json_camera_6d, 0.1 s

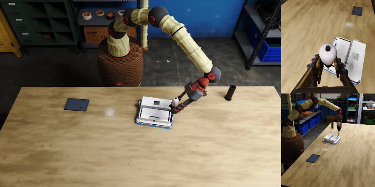R 187 80 1227, -63 62 47, -28 -74 61, 29. Base. Camera 1893, 0 -66 -75
{"arm": {"position": [0.187, 0.080, 1.227], "rotation": [-0.727, -0.255, -0.638, -0.280, -0.739, 0.613], "gripper": 0.029}, "base": [0.000, 0.000, 0.000]}

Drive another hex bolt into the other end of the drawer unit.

{"arm": {"position": [0.187, 0.082, 1.229], "rotation": [-0.732, -0.255, -0.632, -0.279, -0.733, 0.620], "gripper": 0.000}, "base": [0.000, 0.000, 0.000]}
